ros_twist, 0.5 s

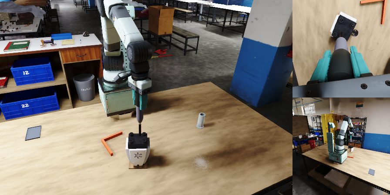R 461 -38 353, 0 0 -100, -97 -26 0, 37. Camera 1102 -277 797, -79 33 -52, 38 93 1

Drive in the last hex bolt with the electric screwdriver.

twist: {linear: {x: -0.075, y: -0.034, z: -0.006}, angular: {x: 0.00, y: 0.00, z: 0.00}}
gripper: {position: 0.000}
